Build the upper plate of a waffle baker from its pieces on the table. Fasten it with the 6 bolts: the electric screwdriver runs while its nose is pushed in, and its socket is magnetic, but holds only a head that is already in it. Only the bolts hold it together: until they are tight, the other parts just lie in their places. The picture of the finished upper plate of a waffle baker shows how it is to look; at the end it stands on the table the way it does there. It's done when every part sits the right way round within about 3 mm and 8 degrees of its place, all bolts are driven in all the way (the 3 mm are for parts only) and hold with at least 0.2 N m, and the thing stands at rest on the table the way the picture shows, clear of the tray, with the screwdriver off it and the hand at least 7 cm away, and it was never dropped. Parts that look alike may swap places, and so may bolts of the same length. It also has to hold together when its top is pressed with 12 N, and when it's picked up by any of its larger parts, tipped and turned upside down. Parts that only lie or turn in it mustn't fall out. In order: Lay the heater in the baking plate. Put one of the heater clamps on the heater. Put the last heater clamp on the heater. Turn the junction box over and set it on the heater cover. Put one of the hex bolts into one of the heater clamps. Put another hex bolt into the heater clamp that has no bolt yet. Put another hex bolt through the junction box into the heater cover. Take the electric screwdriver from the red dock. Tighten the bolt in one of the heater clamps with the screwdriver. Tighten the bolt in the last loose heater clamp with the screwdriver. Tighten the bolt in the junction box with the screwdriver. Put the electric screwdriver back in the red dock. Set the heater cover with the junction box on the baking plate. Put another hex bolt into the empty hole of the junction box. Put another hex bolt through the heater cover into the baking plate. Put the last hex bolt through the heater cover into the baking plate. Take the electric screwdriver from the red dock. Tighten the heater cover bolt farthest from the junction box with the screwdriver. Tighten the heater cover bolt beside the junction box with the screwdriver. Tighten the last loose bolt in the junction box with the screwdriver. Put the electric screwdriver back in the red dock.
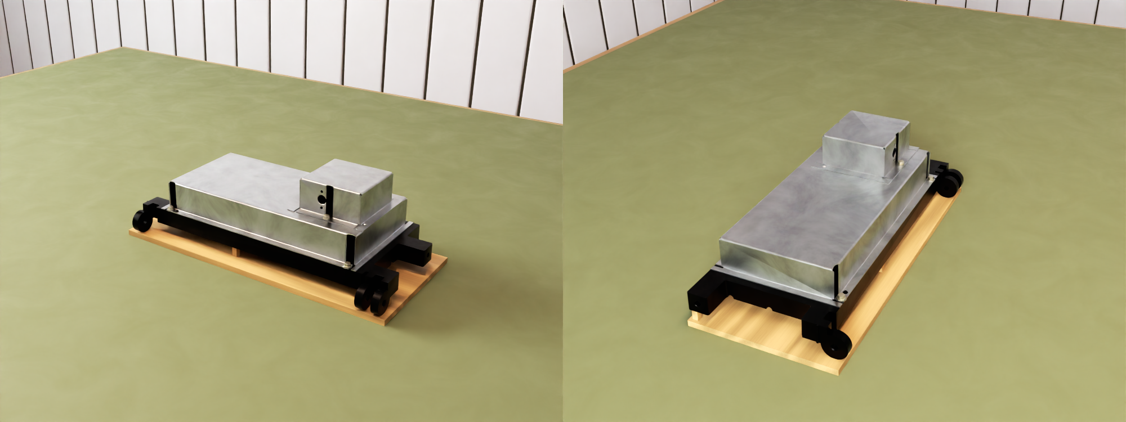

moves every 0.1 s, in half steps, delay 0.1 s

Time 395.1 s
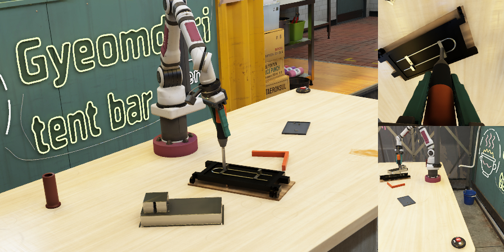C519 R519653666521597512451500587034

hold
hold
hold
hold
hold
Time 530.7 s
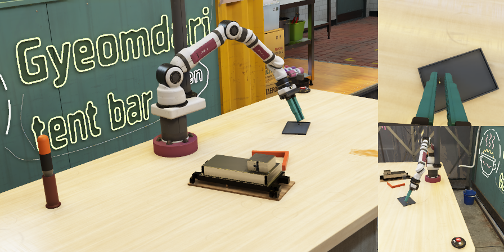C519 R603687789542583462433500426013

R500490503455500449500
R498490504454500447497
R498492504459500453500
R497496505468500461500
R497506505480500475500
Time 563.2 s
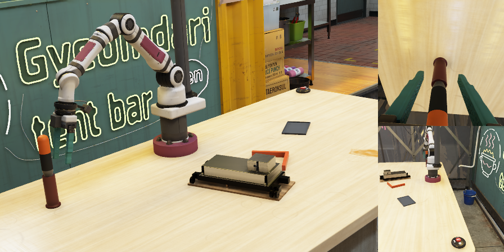C519 R391660647482597484567500426062

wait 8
R499500498
R488500489
R475500476
R469500471500500503500
R469500471
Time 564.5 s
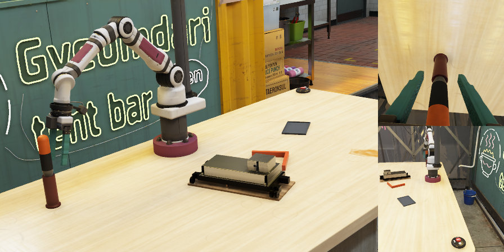C519 R386660643482597484567500426062

R472500476
R479500481
R486500486
R488500489
R491500492
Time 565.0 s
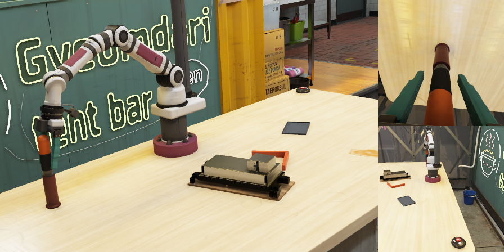C519 R381660639481597484567501426062

R493500495
R495500497
R496500498
hold
R499500498
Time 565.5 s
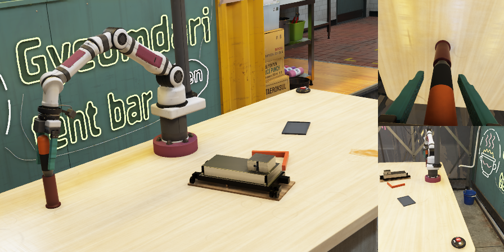C519 R380660638481597484567501426062

R499500498500500500460
R500500500500500500460
R500500500500500500460
R500500500500500500460
R498500501500500500490
R498500501500500500490
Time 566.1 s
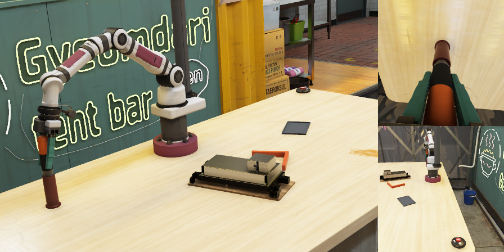C519 R380660638482597484567500426035

R498500501501500502490
hold
hold
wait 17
R498498501
R498480501
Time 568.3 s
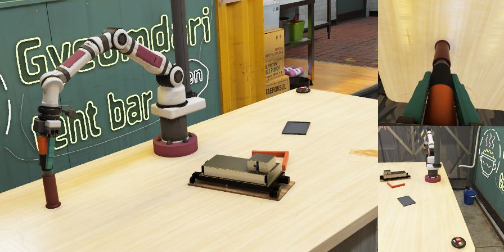C519 R380660638481597484567500426035

R500456500
R502430499
R500414497
R499406498
R502406499
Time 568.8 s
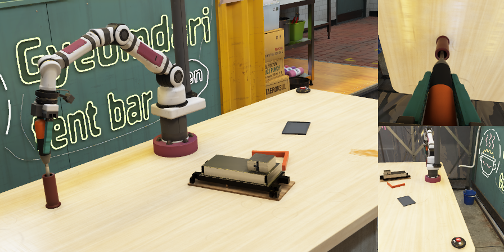C519 R380643638481597484567501426035

R520416502500482500500
R544430506500460500500
R569460508500446500500
R588488513502440499500
R602504517502436499500
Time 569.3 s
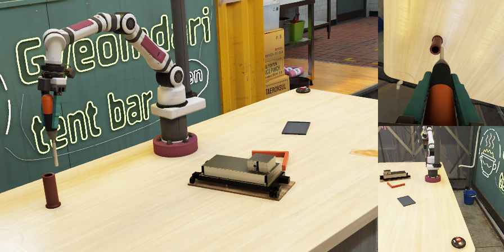C519 R393629639487597478588501453035

R609508519500434497500
R610510521502432499500
R613510521502432499500
R614510522503432497500
R617510523503432497500
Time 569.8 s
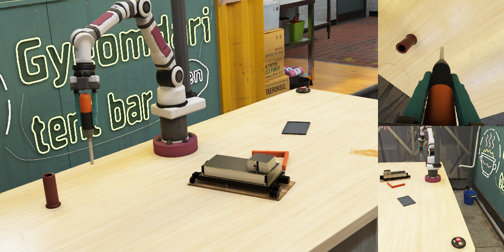C519 R422632644501597475599502511035

R613508521502432496500
R610508521500432497500
R607508520502432499500
R607506520502432499500
R610506521502432499500
